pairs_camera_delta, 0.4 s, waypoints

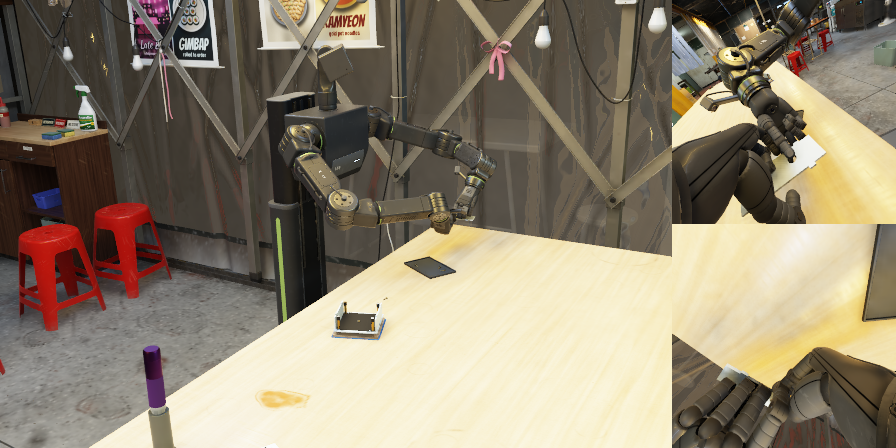R 379 -17 2352, 41 -32 85, -11 91 39, 0, tips 11 31 105, 19 41 105, 5 44 105, -9 35 50, -18 34 45. L 399 -15 2361, -18 89 43, 46 -31 83, 30, tips 13 -10 91, 13 -69 91, 5 -37 62, -8 -34 55, -18 -33 50. Base. Camera 837, -5 -95 -31

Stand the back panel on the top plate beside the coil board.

R: position x=-8 y=+7 z=-18 rotation rx=+0.3 ry=+0.3 rz=+2.1 thumb thumb_x=+2 thumb_y=+7 thumb_z=-2 index index_x=+0 index_y=+0 index_z=+0 middle middle_x=+0 middle_y=-2 middle_z=-1 ring ring_x=+0 ring_y=+0 ring_z=+0 little little_x=+0 little_y=+0 little_z=+0 | L: position x=+0 y=-8 z=-4 rotation rx=+0.0 ry=+0.1 rz=+0.0 grip=+1 thumb thumb_x=+0 thumb_y=+0 thumb_z=+0 index index_x=+0 index_y=+1 index_z=-1 middle middle_x=+0 middle_y=+0 middle_z=+0 ring ring_x=+0 ring_y=+0 ring_z=+0 little little_x=+0 little_y=+0 little_z=+0
